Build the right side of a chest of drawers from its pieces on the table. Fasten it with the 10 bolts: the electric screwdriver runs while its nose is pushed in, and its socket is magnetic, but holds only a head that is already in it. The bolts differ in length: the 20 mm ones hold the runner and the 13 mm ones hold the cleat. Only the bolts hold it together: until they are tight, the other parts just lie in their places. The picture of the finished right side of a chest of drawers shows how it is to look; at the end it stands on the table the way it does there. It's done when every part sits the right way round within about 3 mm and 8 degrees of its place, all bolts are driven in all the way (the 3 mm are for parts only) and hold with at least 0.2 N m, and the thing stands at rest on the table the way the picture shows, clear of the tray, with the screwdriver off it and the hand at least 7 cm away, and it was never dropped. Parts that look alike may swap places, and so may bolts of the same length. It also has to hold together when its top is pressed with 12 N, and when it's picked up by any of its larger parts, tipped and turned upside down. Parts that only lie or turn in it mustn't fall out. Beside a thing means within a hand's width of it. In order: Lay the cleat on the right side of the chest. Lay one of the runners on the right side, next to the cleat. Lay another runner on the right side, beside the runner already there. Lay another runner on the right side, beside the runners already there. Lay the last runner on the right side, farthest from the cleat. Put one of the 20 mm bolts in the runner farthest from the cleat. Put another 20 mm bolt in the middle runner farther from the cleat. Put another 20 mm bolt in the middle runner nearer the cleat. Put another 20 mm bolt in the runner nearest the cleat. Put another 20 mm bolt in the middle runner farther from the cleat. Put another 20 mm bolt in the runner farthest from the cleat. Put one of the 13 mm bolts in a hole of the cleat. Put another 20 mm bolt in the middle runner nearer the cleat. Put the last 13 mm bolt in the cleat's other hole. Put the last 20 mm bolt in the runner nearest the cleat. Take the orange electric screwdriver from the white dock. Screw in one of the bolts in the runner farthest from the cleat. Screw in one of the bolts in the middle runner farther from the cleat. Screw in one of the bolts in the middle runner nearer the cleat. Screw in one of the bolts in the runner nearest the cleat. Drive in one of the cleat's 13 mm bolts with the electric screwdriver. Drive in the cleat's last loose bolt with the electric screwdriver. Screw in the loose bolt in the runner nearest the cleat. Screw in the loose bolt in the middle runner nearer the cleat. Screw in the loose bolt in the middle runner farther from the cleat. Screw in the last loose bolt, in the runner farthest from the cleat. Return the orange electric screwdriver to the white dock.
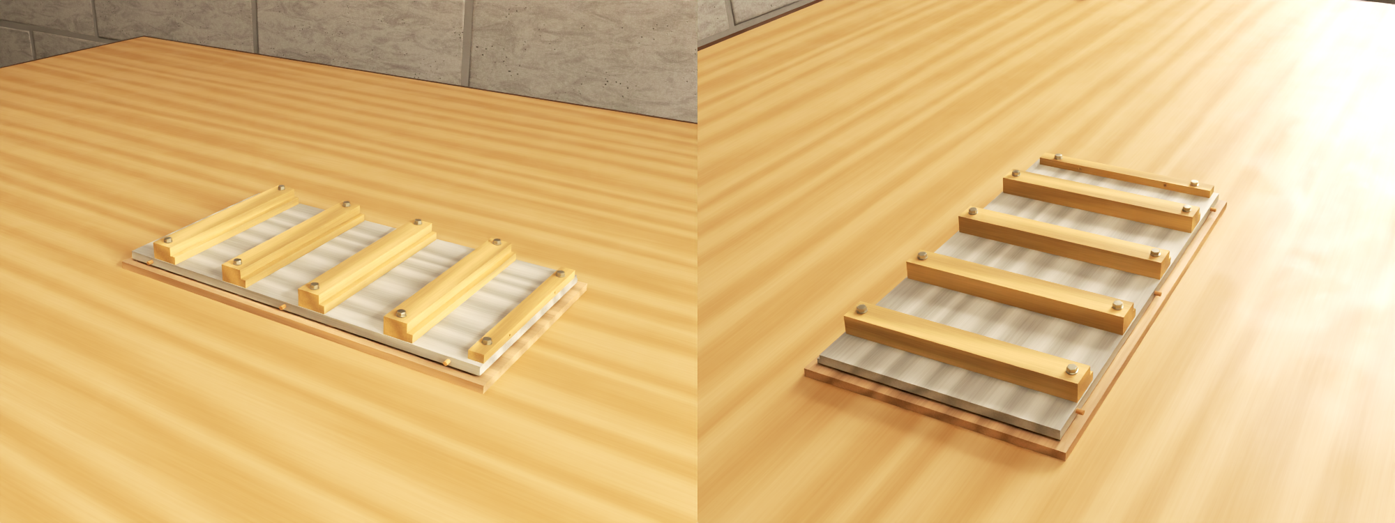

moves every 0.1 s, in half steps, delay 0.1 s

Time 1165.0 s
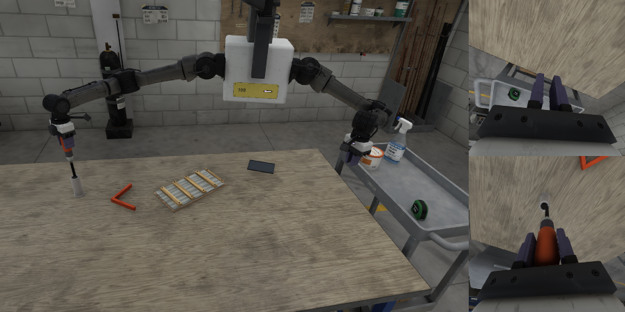C532 R334677526499600499578500437035e384627591 L627663502500600500452500588014e672637567

R497560503
R498564501
R500564500
R501556498
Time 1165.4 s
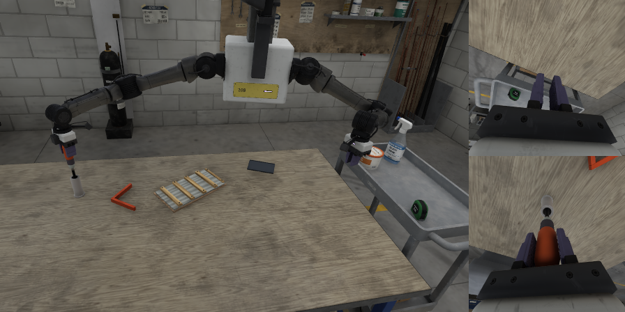C532 R333691527500600499578500437035e386635588 L627663502500600500452500588014e672637567

R501540498
R498524499
R498510499
hold
